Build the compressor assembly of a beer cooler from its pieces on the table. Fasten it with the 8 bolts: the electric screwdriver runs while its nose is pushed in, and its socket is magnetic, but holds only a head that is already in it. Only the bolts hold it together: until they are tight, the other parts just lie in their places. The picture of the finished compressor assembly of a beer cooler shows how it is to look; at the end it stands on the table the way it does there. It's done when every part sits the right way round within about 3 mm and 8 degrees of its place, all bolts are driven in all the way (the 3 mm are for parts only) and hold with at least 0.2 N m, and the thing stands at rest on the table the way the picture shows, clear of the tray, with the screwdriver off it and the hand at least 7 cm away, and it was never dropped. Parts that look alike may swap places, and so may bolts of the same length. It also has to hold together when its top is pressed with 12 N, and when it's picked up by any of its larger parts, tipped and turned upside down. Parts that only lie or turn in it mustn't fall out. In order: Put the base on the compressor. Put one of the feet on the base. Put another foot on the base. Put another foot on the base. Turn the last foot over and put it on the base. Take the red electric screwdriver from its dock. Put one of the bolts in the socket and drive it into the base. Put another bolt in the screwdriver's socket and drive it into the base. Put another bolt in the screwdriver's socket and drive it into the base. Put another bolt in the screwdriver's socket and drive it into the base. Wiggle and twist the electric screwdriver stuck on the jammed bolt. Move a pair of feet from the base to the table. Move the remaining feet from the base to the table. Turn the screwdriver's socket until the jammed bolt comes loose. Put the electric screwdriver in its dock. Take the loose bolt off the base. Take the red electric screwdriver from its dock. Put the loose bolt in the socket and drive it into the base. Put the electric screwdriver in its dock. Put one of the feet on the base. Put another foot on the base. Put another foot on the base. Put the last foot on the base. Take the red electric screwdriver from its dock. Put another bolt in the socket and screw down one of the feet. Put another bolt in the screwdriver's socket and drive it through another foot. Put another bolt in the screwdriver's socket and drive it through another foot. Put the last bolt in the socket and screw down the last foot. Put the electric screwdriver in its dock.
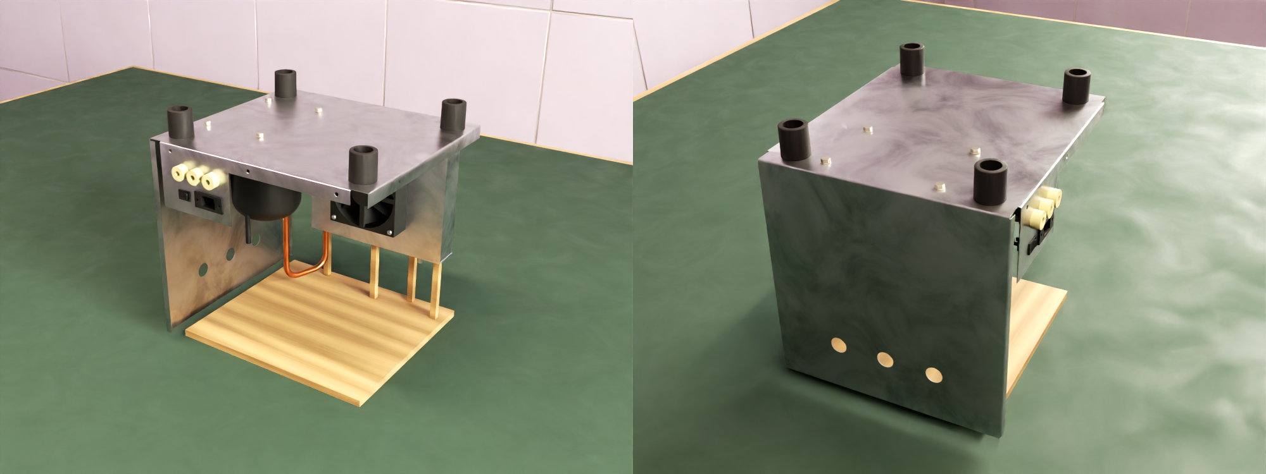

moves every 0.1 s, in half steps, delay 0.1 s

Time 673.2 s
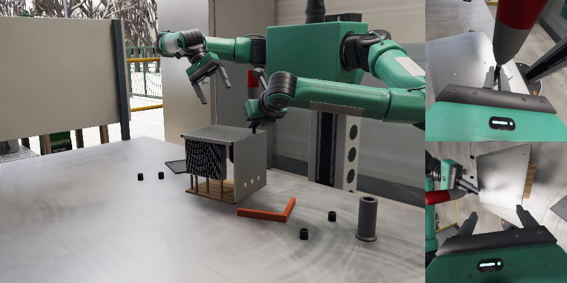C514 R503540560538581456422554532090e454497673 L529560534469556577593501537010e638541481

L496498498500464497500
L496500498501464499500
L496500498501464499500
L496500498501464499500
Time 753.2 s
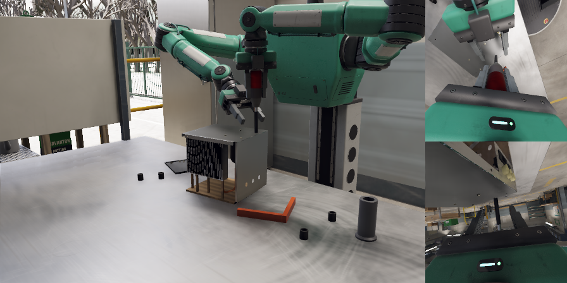C514 R530557533538553424589500545060e458491643 L532539530501600504600499504034e612489480

L500498506502500517500
L498498507499500517500
L498498507499500517500
hold
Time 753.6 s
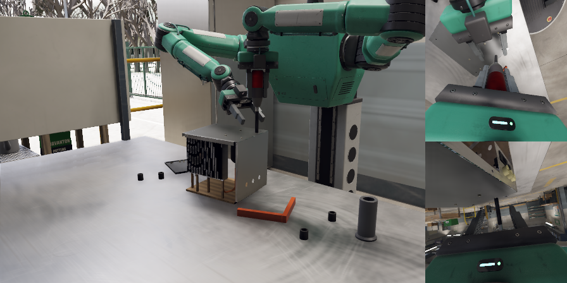C514 R530557533538553424589500545060e458491643 L533539530498600501600502503034e612488480

hold
L496498504502498514500
hold
hold
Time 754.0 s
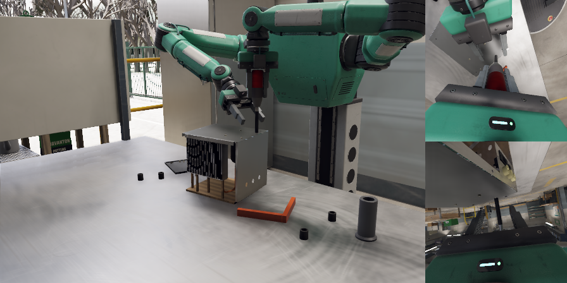C514 R530557533538553424589500545060e458491643 L532539531499600501600501504034e611488480

L497498503503500516500
hold
hold
hold
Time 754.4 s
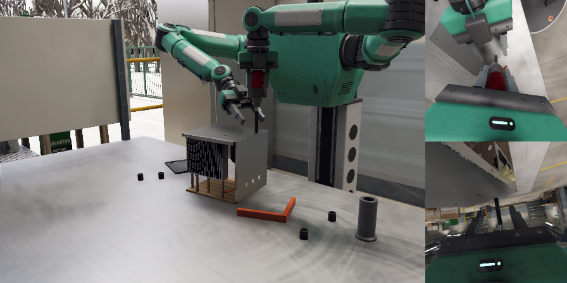C514 R530557533538553424589500545060e458491643 L533539531498600501600502504034e612488480

hold
L497498505501500516500
L498498507498500515500
L497498508496500514500
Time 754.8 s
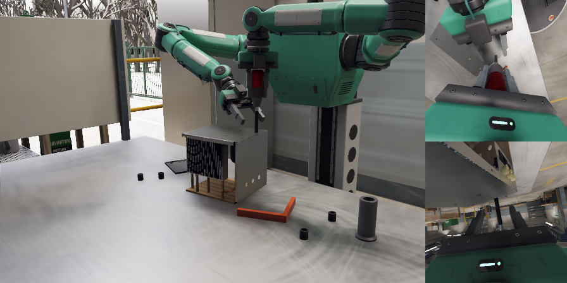C514 R530557533538553424589500545060e458491643 L533539531498600499600502504034e611487481

L497498508495500512500
L497498508494500511500
L497498505494500508500
L496498504494500508500
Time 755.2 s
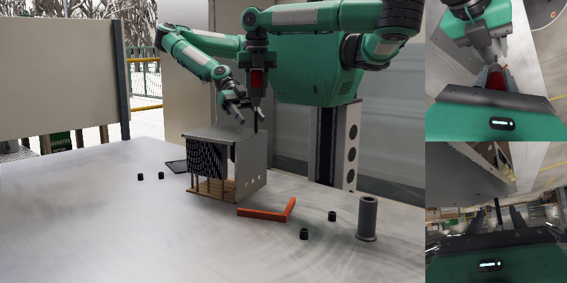C514 R530557533538553424589500545060e458491643 L532539533499600495600501504034e608486482

L496498504494500505500
L497498503494500503500
L499498501494500503500
L497498500496500501500
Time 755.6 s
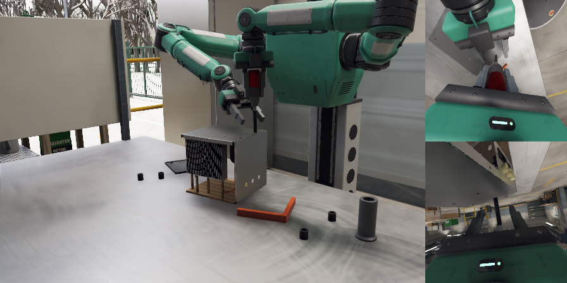C514 R530557533538553424589500545060e458491643 L531539533502600494600498504034e605486483

L496498498497500500500
L497498497499500499500
L497498497499500499500
L497498497500500497500
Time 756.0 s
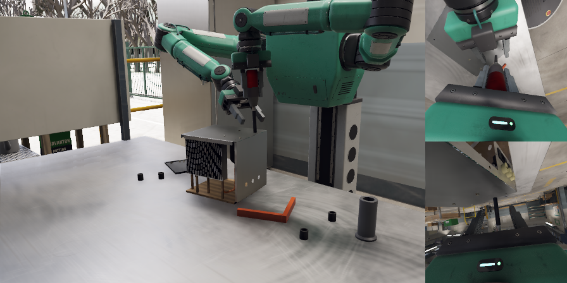C514 R530557533538553424589500545060e458491643 L530539533505600495600495504034e604486483

L496500496502500496500
L499498496503500497500
L499498496504500499500
hold
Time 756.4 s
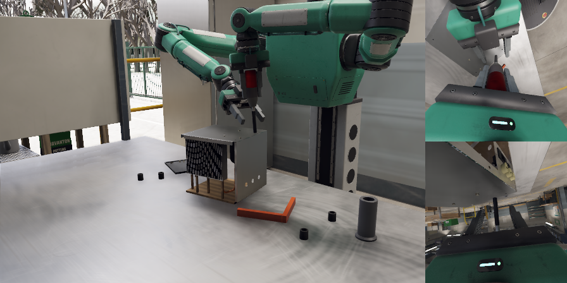C514 R530557533538553424589500545060e458491643 L529539532508600499600492504033e603487483

L500498500500500500500
hold
hold
hold
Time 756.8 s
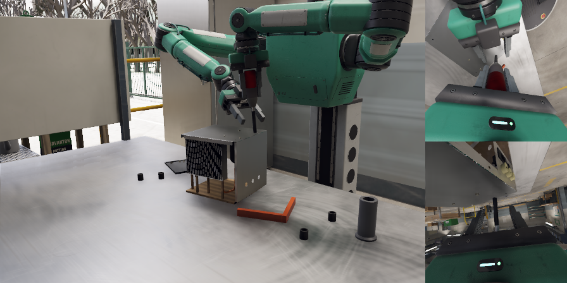C514 R530557533538553424589500545060e458491643 L529539532508600499600492504033e603487483

hold
hold
hold
L501500501
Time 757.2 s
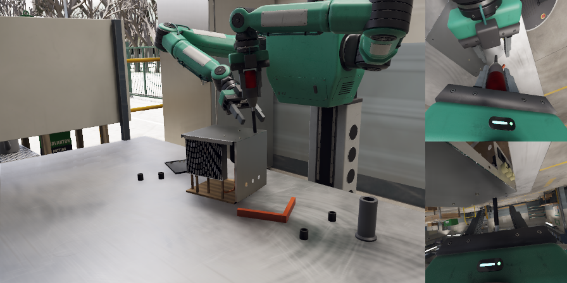C514 R530557533538553424589500545060e458491643 L529539532508600499600492504034e603487483

hold
hold
hold
hold
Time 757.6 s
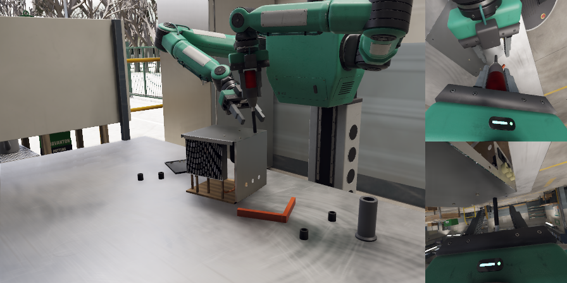C514 R530557533538553424589500545060e458491643 L529539532509600499600491504034e603487483

hold
hold
hold
hold
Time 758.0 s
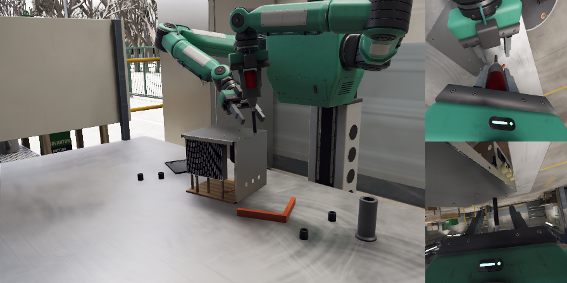C514 R530557533538553424589500545060e458491643 L529539532508600499600492504034e603487483

hold
hold
hold
hold
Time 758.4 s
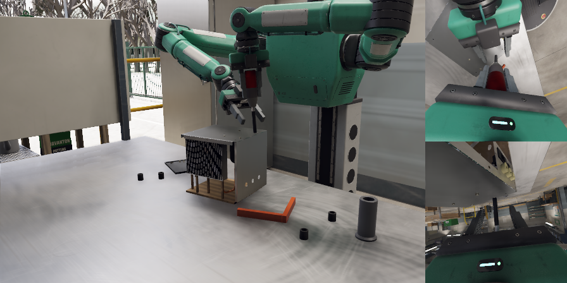C514 R530557533538553424589500545060e458491643 L529539532508600499600492504034e603487483

hold
hold
hold
hold
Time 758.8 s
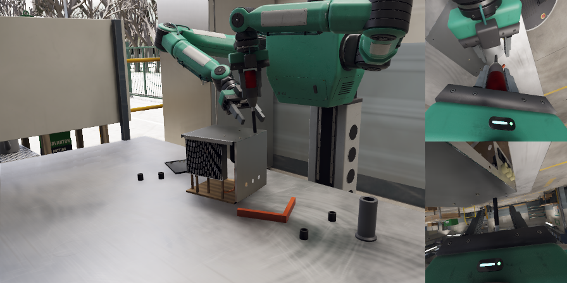C514 R530557533538553424589500545060e458491643 L529539532508600499600492504034e603487483

hold
hold
hold
hold
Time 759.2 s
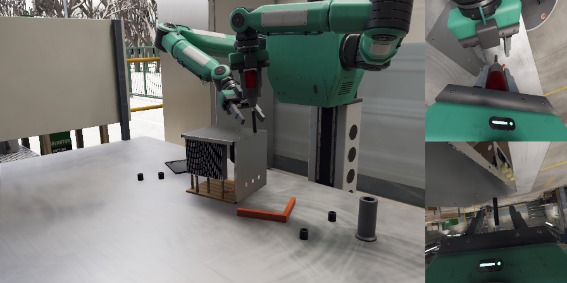C514 R530557533538553424589500545060e458491643 L529539532508600499600492504034e603487483

hold
hold
hold
hold
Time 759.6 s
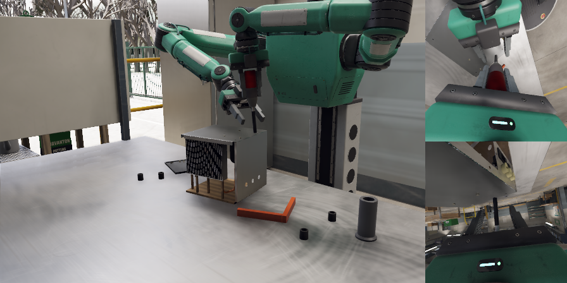C514 R530557533538553424589500545060e458491643 L529539532508600499600492504033e603487483

hold
hold
hold
hold
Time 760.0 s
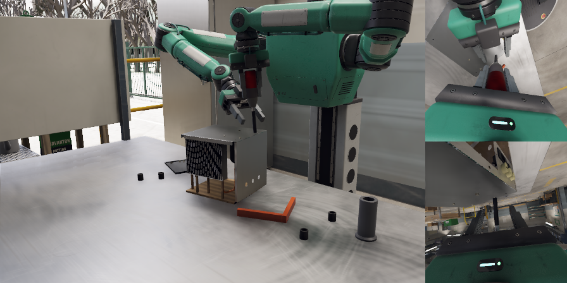C514 R530557533538553424589500545060e458491643 L529539532508600499600492504034e603487483

hold
L501502501
hold
hold
